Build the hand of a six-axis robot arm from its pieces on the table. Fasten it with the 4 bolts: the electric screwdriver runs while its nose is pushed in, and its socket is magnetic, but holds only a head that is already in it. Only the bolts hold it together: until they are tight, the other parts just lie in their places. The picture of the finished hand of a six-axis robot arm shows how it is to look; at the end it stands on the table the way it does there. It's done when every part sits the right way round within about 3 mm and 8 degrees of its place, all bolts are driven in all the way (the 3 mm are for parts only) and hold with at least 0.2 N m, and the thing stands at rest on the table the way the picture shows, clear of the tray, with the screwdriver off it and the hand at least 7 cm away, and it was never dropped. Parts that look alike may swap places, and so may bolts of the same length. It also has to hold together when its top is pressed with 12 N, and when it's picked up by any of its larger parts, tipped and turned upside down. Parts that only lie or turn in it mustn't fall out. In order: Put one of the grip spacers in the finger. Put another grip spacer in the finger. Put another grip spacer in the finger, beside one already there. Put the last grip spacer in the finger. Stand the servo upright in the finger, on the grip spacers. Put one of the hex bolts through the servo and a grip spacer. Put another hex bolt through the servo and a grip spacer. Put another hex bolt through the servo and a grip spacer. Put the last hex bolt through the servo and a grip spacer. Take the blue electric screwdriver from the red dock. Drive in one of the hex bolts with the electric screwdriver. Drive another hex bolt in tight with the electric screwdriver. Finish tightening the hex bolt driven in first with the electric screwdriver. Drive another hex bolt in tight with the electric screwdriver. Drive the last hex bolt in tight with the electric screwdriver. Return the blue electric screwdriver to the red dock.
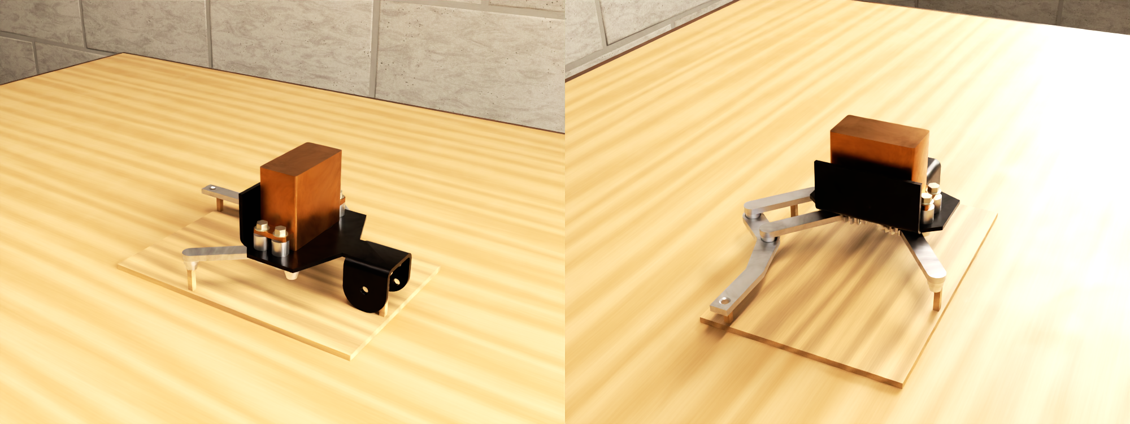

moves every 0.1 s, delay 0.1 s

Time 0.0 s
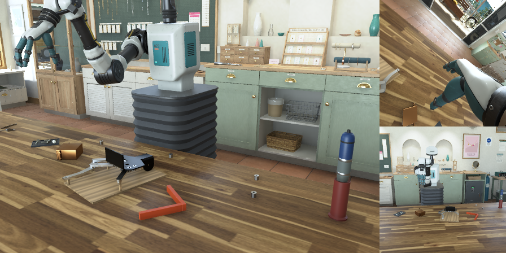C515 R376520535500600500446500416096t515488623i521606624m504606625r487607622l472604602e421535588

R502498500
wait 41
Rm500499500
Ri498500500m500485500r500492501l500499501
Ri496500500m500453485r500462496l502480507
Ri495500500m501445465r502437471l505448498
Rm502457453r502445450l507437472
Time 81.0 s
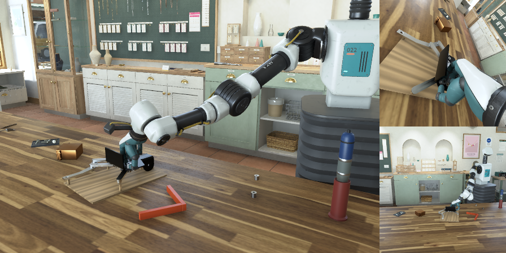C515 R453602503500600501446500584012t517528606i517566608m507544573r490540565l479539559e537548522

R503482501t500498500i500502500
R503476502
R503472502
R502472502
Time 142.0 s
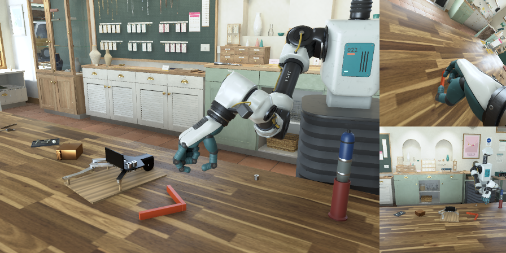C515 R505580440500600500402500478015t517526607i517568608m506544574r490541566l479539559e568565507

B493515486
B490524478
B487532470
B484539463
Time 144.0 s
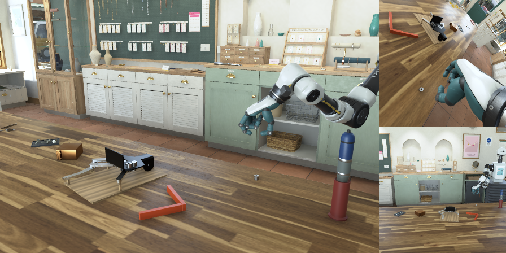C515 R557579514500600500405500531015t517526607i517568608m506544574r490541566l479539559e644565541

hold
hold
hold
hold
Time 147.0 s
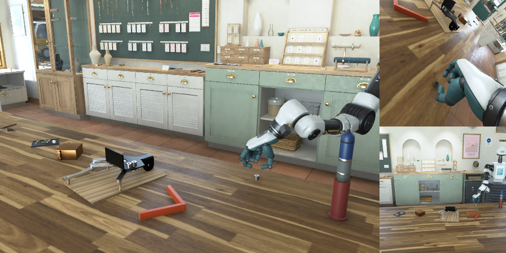C515 R557611511500600501404500529015t517526607i517568608m506544574r490541566l479539559e652572542

R502514499
R502509499
R501503499
hold
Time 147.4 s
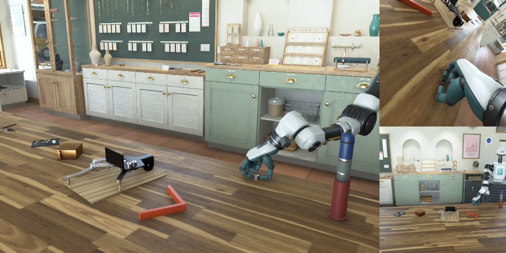C515 R557617511500600501404500529015t517526607i518568608m506544574r490541566l479539559e652572542

hold
hold
Ri499501500
hold
hold
hold
Rt500499500
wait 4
Ri500501501
R501498499
Ri499501501
R501498499i499501501
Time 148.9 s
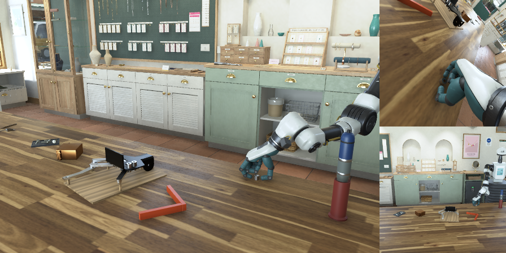C515 R557617510500600501404500529016t517525606i517568608m506544574r490541566l479539559e652572541

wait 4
R501498500
Ri500500501
hold
hold
hold
Rt500505500i500494500
hold
Ri501494499
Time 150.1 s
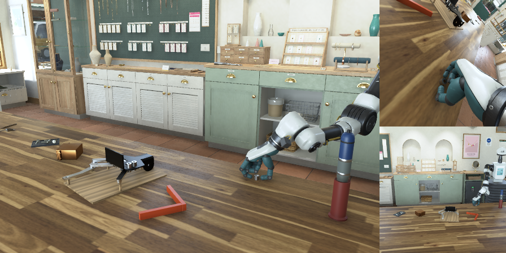C515 R557617510500600501404500529011t517529606i517565608m506544574r490541566l479539559e652572541

Ri501494500
Rt500501500i501494500
Rt500497500
Rt500499500i500499500
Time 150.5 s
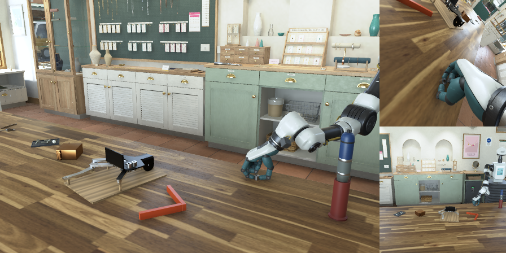C515 R557617510500600501404500529007t517530607i518559608m506543574r490541566l479539559e652572541

Rt500502498i500498498m500500499r500500499l500500499
Rt500504499i500497498m501500497r500500497l501500497
hold
Rt501503499i501496498m500500497r500500497
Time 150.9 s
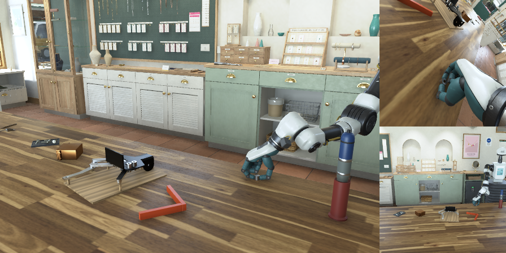C515 R557617510500600501404500529005t517531606i518559608m507544572r490541564l479539557e652572541

Ri501495498m500500497r500500497l500500498
Rm500500497l500500498
Rm500500497r500500497l500500498
Rt499502499m500500497r500500497l500501498
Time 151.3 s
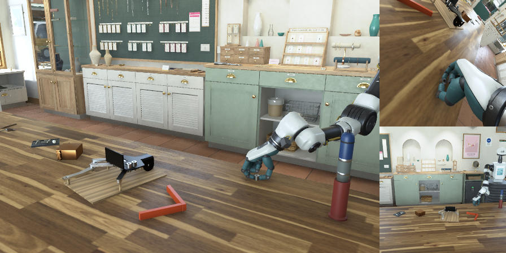C515 R557617510500600501404500529004t518532606i518559608m507544568r490541561l479539555e652572541

Rm500500497l500501498
Rr500501498
Rm500501498l500501499
Rr500501499
Rr500501499
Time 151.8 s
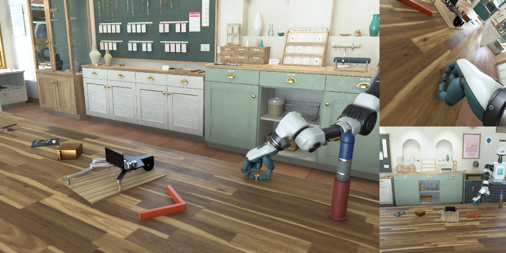C515 R557617510500600501404500529005t518532606i518559608m506545564r490542558l479541552e652572541

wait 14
R501494500
R502484499
R501474502500501500500
R499468507500503500500
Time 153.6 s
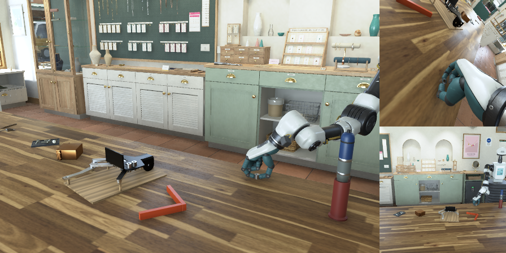C515 R557613510500600501404500529005t518532606i518559608m506545564r490542558l479541552e652572541

R496468517500507500500
R494473529500511500500
R492478539500515500500
R491481543500516500500
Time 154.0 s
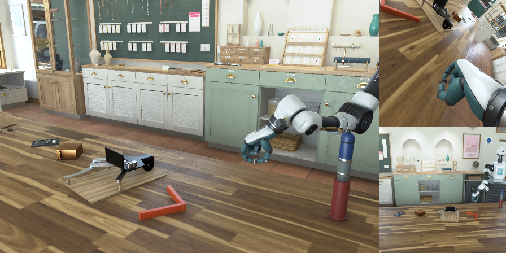C515 R555602519500600501408500540005t518532606i518559608m506545564r490542558l479541552e647570546

R490482542500516500500
R489482542500517500500
R489482541500517500500
R490480541501516500500
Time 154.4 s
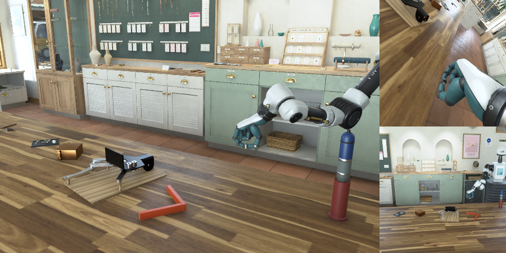C515 R550595537500600500421500561005t518532606i518559608m506545564r490542558l479541552e641567555

R490480541501516500500
R490480541500516500500
R491480540500516500500
R492482537500515500500
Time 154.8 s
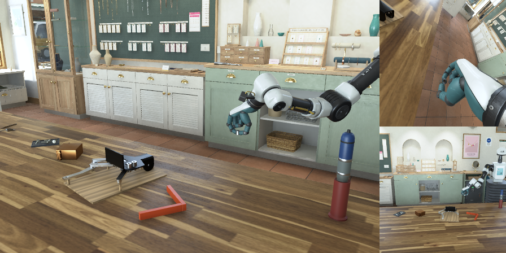C515 R545587555500600500438500578005t518532606i518559608m506545564r490542558l479541552e634561561

R493485531500512500500
R495489522501509500500
R498492513501505500500
R500495506
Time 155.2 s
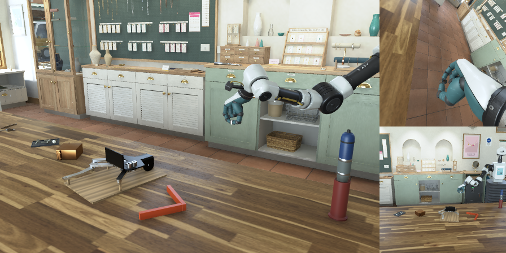C515 R542583566500600500451500587005t518532606i518559608m506545564r490542558l479541552e630556564

hold
Rt499502499
hold
hold
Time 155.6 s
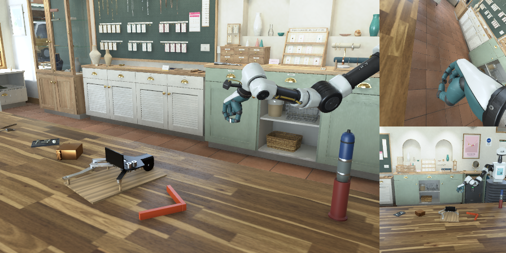C515 R542582567500600501452500587005t517532607i518559608m506545564r490542558l479541552e630555565

hold
hold
hold
B502496502
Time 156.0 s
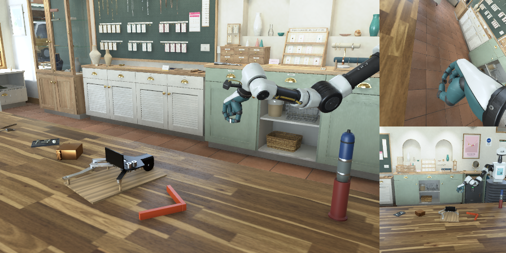C515 R542582567500600501451500587005t517532607i518559608m506545564r490542558l479541552e630556565

B507490505
B513481509
B519473513
B525466516
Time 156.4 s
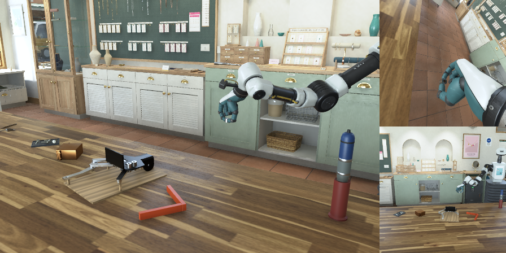C515 R533582565500600501449500586005t517532607i518559608m506545564r490542558l479541552e621555564

B529460519
R500498498500501500500 B533454522
Rt500502498 B537449525
Ri501495498 B539446527
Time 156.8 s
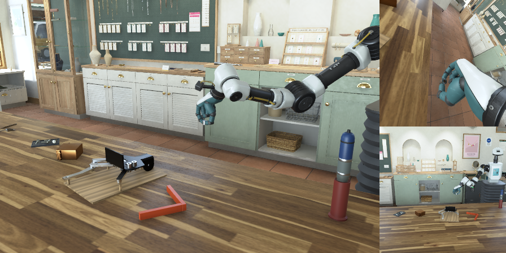C515 R509582557500600500445500583005t517532607i518559608m506545564r490542558l479541552e596555561

B541444528
B542443529
B542443528
R502498500 B541444527
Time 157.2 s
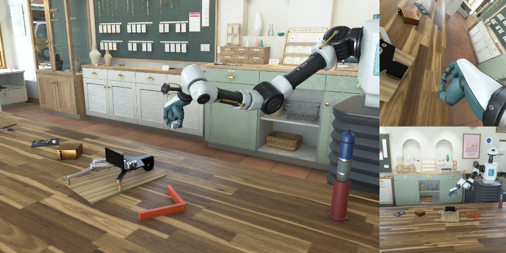C515 R478582544500600500438500578004t517533606i519559608m506545564r490542558l479541552e566555555

B539447526
Rt500501499 B536450525
B532455522
B528461519
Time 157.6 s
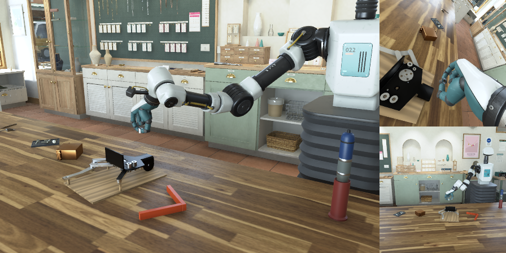C515 R453582530500600500432500574005t517532606i519559608m506545564r490542558l479541552e539556549

B523468516
B518475512
B512483508
B506491504
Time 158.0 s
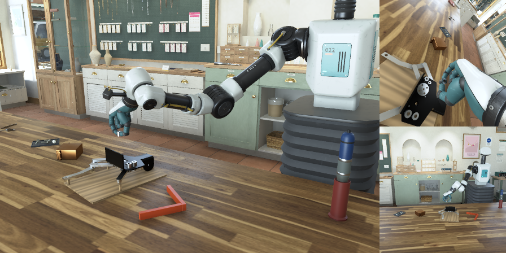C515 R440583523500600501430500571005t517532606i519559608m506545564r490542558l479541552e526556545

hold
hold
hold
hold
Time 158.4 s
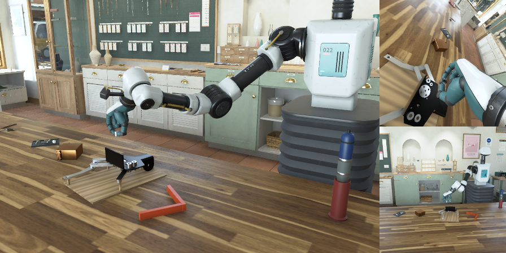C515 R440582523500600501430500571005t517532606i519559608m506545564r490542558l479541552e525556544

hold
hold
hold
hold
